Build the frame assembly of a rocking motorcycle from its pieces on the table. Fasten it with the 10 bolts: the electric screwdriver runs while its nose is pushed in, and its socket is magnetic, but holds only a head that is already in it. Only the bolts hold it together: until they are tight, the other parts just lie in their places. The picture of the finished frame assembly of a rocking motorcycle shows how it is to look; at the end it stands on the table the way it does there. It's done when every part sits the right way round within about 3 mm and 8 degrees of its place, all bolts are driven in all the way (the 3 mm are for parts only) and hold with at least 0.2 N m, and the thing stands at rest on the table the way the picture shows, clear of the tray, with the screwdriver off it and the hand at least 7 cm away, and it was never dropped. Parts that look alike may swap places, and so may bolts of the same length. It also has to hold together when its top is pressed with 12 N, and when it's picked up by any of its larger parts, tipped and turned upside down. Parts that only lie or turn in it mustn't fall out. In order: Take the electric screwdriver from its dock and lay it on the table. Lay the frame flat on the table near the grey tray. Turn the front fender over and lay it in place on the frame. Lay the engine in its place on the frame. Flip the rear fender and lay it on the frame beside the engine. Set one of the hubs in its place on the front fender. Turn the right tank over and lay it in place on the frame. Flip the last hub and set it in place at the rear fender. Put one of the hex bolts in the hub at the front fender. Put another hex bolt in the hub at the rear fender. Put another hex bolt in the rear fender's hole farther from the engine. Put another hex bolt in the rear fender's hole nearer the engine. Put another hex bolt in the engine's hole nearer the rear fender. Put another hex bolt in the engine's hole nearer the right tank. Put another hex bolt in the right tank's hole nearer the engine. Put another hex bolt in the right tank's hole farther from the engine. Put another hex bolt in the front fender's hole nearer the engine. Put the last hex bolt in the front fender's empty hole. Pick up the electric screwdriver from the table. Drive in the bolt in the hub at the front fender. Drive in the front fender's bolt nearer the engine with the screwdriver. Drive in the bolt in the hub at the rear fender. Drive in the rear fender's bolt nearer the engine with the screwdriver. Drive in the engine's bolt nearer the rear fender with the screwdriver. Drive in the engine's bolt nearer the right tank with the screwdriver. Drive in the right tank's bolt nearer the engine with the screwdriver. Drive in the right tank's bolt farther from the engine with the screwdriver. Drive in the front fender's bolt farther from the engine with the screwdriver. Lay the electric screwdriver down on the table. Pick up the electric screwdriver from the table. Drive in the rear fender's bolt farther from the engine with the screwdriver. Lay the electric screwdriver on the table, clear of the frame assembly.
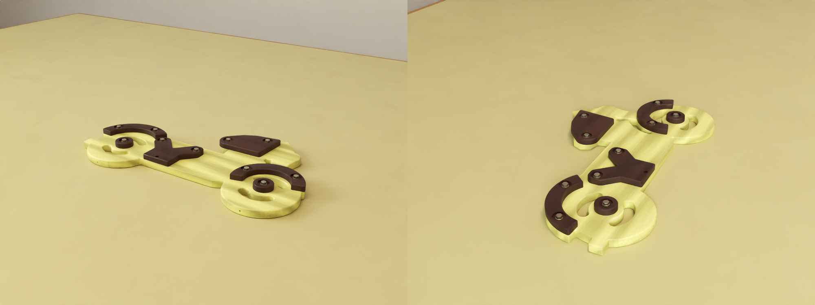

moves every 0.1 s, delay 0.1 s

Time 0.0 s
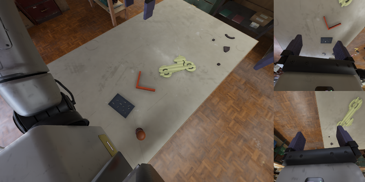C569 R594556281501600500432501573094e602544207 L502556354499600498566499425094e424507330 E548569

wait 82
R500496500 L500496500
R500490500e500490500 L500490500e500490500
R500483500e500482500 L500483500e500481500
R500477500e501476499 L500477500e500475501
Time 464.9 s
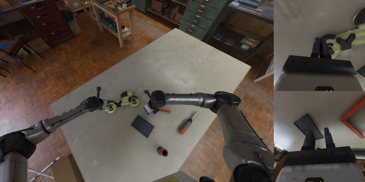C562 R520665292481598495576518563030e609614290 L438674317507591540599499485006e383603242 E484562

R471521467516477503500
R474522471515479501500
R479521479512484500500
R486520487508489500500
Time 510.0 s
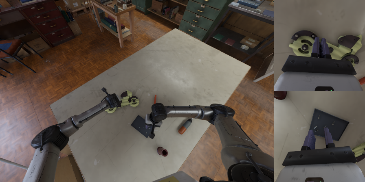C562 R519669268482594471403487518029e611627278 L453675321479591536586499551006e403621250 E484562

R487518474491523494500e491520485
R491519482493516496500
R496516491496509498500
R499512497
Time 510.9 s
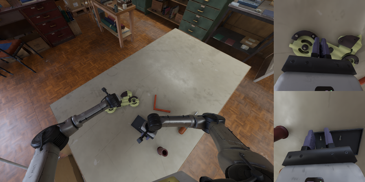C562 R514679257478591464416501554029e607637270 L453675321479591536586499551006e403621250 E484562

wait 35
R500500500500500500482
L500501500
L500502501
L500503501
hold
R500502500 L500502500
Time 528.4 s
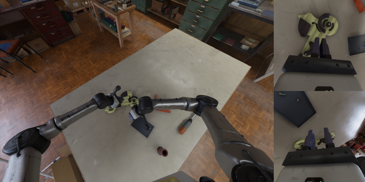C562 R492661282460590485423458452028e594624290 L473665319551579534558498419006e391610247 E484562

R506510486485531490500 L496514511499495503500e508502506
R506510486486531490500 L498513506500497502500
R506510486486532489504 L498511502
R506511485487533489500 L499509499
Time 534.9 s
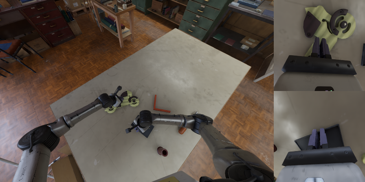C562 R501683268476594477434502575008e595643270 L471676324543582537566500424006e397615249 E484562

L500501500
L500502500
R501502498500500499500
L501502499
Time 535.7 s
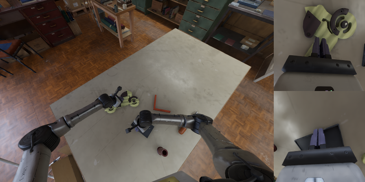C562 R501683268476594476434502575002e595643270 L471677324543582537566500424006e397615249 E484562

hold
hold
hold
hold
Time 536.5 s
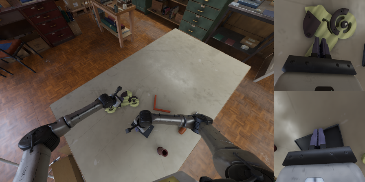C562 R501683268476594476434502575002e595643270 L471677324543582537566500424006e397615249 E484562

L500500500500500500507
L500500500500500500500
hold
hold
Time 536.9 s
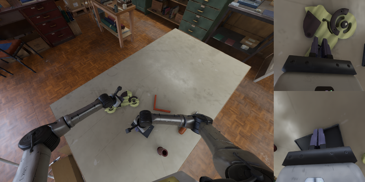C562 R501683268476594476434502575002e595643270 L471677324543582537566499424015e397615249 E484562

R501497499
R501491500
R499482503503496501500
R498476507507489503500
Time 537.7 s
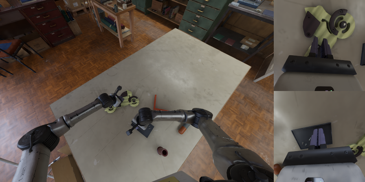C562 R499671273477596485417488554002e593637278 L471675324543582537566499425013e396614249 E484562

R495485520519468501500 L507472490495523498500
R494485520518468500500e491477524 L510477486494531496500
R494485520518468499500 L513480484494535492500
R494486520518468498500 L514480484495535488500
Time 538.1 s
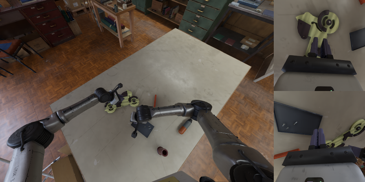C562 R496665281477597501403477506002e590629288 L473664320554583516540492409013e395607252 E484562

R494486520518469498500 L513481483496535486500
R494485519518469497500 L512481483497535485500
R495485518518471495500 L511480485497534484500
R495486518517473494500e492475518 L510480485497533483500
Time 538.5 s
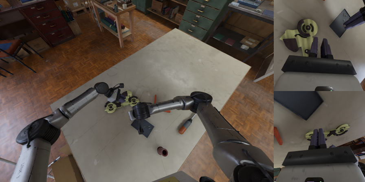C562 R493658289476595519414488451002e586617298 L480654312568568475481484403013e403610257 E484562

R495489513512479495500 L510480484498531480500
R497493508507487497500 L511481483498528478500
R499497503504493499500 L512486482497523480500e521507508
R500499501 L514491482498517485500
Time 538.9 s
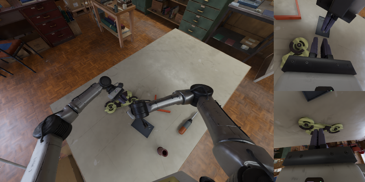C562 R492654294476593527429502430002e584612302 L483646306568549446442492419013e410612261 E484562

L514497485499510491500
L511502489
L506503494
hold
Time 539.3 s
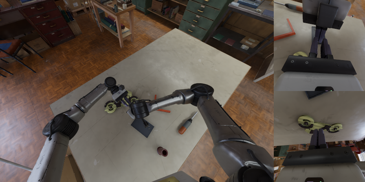C562 R492654294475593528431503428002e584611302 L489644300565538434428500430013e415615262 E484562

hold
hold
hold
hold
hold
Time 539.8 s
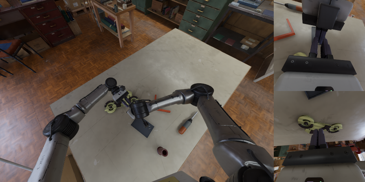C562 R492654294475593528431503428002e584611302 L489645299565538434429500430013e415615261 E484562

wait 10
L501501499
L503501497
L504501496
L504502496501500499500
L504502496501499499500
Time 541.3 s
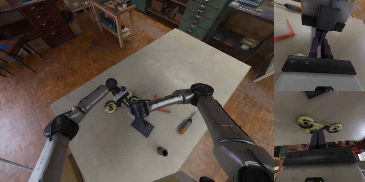C562 R492654294475593528431503428002e584611302 L491645298565538434428500430013e415616261 E484562

L504501496
L503501497
hold
hold
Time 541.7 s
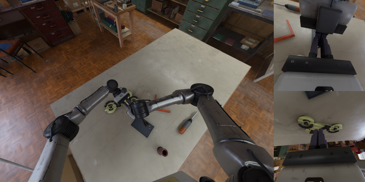C562 R492654294475593528431503428002e584611302 L492646297566538435429501429013e415617260 E484562

L500500500501500500487
hold
L500500500500500500500
hold
hold
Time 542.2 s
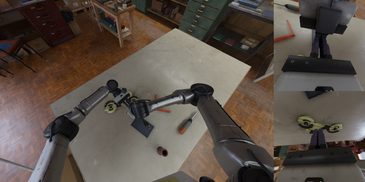C562 R492654294475593528431503428002e584611302 L492646297565538435429502430006e415617260 E484562

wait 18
R500500500500500500514
R500500500500500500508
hold
hold
hold
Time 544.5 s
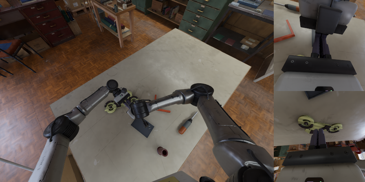C562 R492654294475593528431503428006e584611302 L492646297565538435429501430006e415617260 E484562

hold
R500499499
R502495497
R505490495499501500504
R510490491496509502500 L498501502501500501500
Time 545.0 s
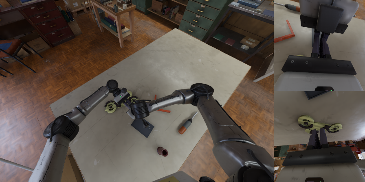C562 R492653293475593528431503428009e584611302 L492646297565538435429501430006e415617260 E484562

R512494487493518504509 L497503505502500502500
R511504485489525506500 L494506510503499505500
R508512486487530507505 L491510515505499507500
R507515488486532506500e508522483 L488514521508499509500e503488509
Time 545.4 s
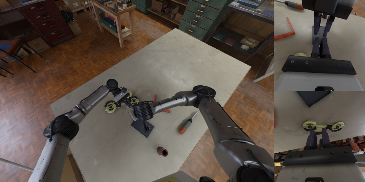C562 R496651289476594524416493446018e588614299 L491647299564542436429501429006e415616261 E484562

R507515488486533505503 L487517524509498510500
R508515488486533505500 L485518527510498512500
R508515487486533504500 L483519527510498512500
R508515487487532504500e508519480 L483519527510498512500
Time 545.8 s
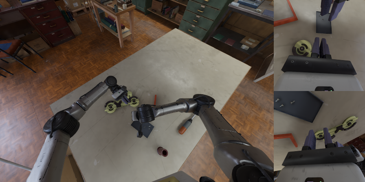C562 R500657284478596515403478494026e592625291 L485654309558559444431499428006e417611265 E484562

R507515488487533503504 L484519527511497512500
R507515489486533503500 L484518528511497512500
R507515488486533503500 L485518527510497512500
R508514487486533502500 L487516524509498511500e512491509
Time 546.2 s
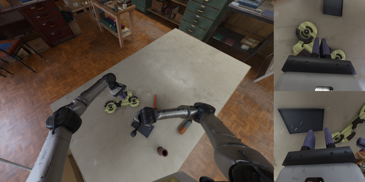C562 R503664280478597506413478545030e595633282 L478662320549575456434499425006e421608268 E484562

R508514487486533501500e509514477 L489515519507498509500
R508515487486533500500 L491514515506499506500
R508516488487531499500 L494513510504499504500
R507518489489526499500 L497513505
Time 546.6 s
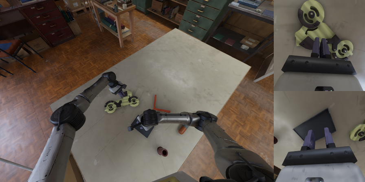C562 R508671274477597495451493587030e600642268 L473669330539586466436499423006e428606272 E484562

R505518492492520499500e504513475 L499511502501500501500
R502517496496511499500e501512478 L500509501
R501514498499504500500 L499507500
R500508499e500505491 L499504500
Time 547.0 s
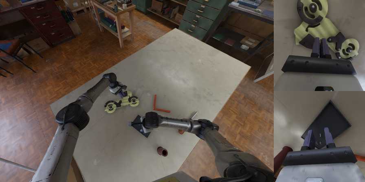C562 R510678271477597491474503596030e601645261 L472673331538587468436499423006e430607272 E484562

hold
L501500500
hold
hold
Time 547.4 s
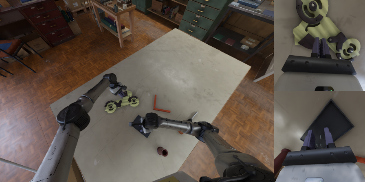C562 R510680271476597491474502597030e601647259 L472674331537587468436499423006e431607272 E484562

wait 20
R500500500500500500481 L500501501
L500502501
L501503501
L501503501
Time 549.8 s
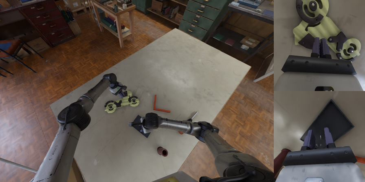C562 R510680271476597491474502597030e601647259 L472675331538587468436499423006e431608272 E484562

R500501500 L500503500
R500503500 L500503500
R500504500
R500506500500500499500 L500502501
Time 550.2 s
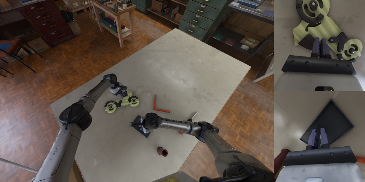C562 R510680271476597491474502597011e601647259 L472676331538587468436499423006e433608272 E484562

R500506500
R500505500
R500504501
hold
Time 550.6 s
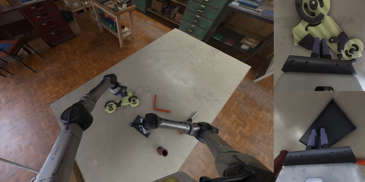C562 R510683271477597491474503597011e601647258 L472676331538587468436499423006e434608272 E484562

hold
hold
hold
hold
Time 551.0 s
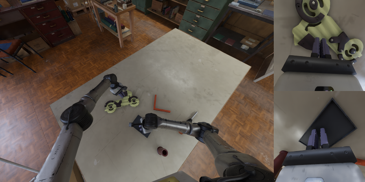C562 R510683271477597491474503597011e601647258 L472676331537587468436499423006e434608272 E484562

R500502501500500500489
L500501500
hold
L500502500
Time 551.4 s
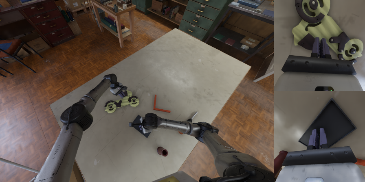C562 R510683272477597492474502597002e601647258 L472677331537587468436499423006e434608272 E484562

R501502498
L500502499
hold
hold
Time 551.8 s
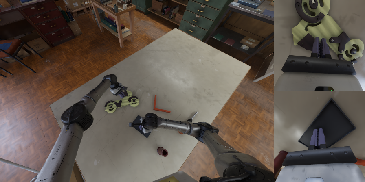C562 R510683271477597492474502597002e601647258 L472677331538587468436499423006e434609272 E484562

L500501499
hold
hold
hold
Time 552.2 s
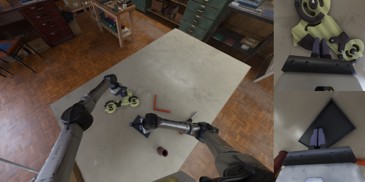C562 R510683271477597492474502597002e601647258 L472677331538587468436499423006e434609272 E484562

hold
hold
hold
hold
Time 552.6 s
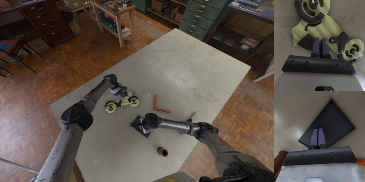C562 R510683271477597492474502597002e601647258 L472677331538587468436499423006e434609272 E484562

hold
hold
L500501500500500500514
L500501500500500500507
